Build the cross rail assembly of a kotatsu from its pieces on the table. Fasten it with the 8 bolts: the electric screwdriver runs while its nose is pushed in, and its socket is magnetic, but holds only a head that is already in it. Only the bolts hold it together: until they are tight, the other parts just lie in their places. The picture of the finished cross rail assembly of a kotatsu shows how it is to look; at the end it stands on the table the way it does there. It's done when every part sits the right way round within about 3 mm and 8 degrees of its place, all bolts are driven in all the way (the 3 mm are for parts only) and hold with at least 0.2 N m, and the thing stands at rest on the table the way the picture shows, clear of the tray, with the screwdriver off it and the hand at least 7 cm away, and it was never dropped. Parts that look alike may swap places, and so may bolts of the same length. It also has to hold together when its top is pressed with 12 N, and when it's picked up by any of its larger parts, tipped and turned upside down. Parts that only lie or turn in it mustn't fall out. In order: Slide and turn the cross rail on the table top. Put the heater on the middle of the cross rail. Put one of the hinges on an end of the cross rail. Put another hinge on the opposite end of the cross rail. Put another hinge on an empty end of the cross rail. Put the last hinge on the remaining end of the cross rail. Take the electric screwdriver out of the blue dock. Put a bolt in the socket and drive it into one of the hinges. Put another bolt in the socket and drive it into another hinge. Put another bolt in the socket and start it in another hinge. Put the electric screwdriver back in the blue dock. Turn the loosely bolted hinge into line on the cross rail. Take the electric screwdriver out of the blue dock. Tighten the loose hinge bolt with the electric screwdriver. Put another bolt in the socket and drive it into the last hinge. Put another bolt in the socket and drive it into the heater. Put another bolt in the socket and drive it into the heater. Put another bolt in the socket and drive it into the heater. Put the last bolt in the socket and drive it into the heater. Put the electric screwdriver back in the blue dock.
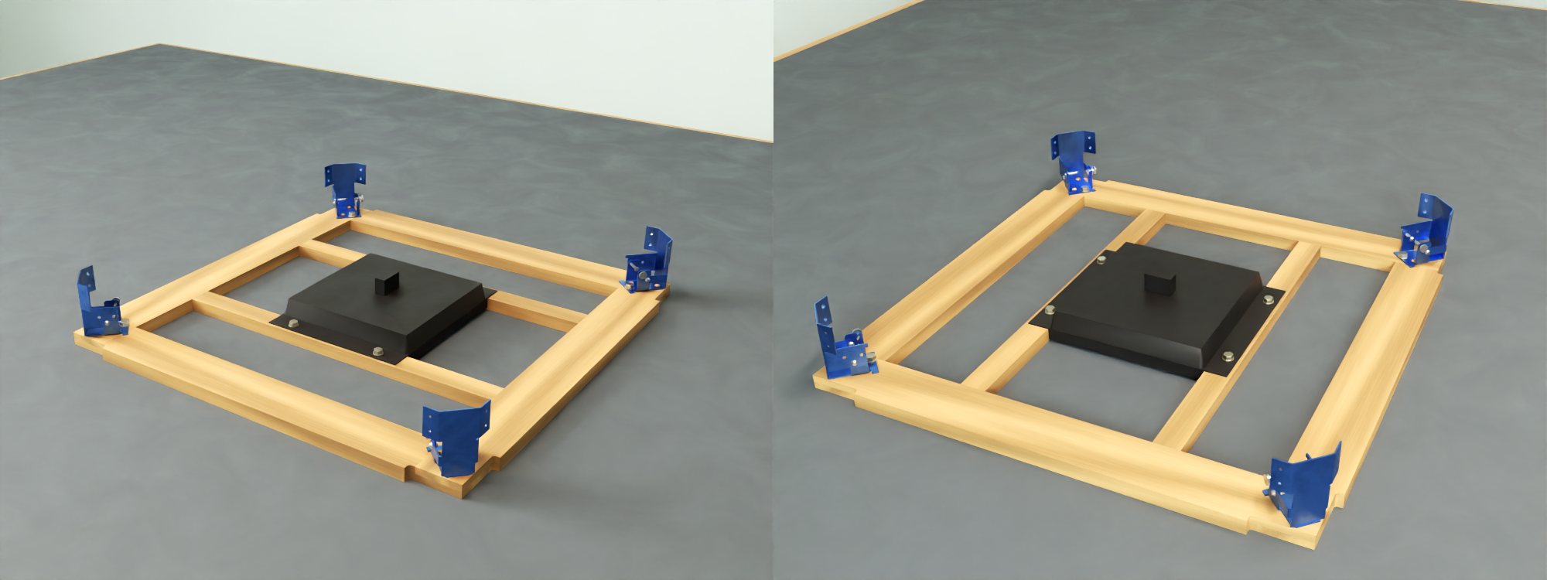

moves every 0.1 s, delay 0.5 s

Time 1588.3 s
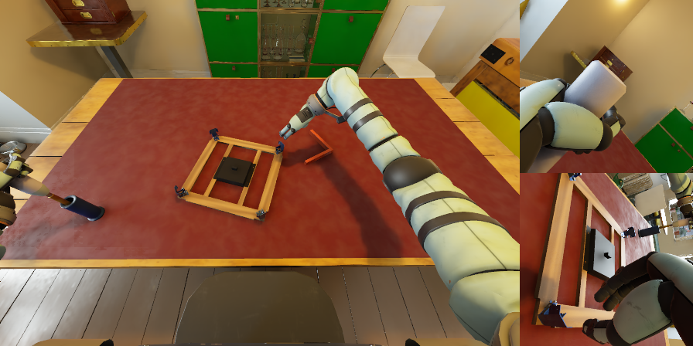C557 R523604362474591532421499438020t512523604i518556605m503556605e575576298 L370569308546501589589501454000t529446585i516471563m505472561e383586187 E500546

L551498506500516500500t498489493
L550498507500516501500m500491481
L550497507500516501500
L551498507500516500500t498489493m500491482
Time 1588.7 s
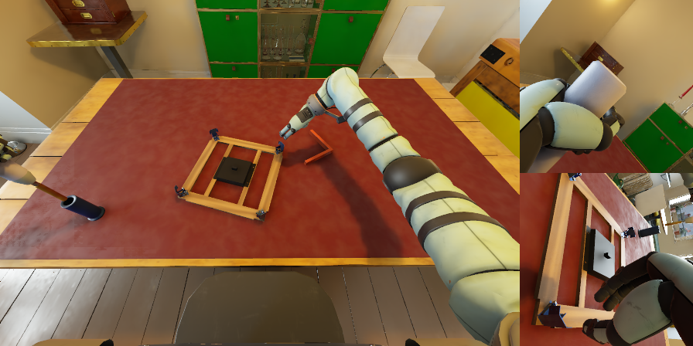C557 R523604362474591532421499438020t512523604i518556605m503556605e575576298 L381562310555502584584501445000t529445585i516471562m505473561e379581190 E500546

L551499507500515500500
L551498506499515501500
L551498506499516501500
L550499507500516501500t498489492e491495543
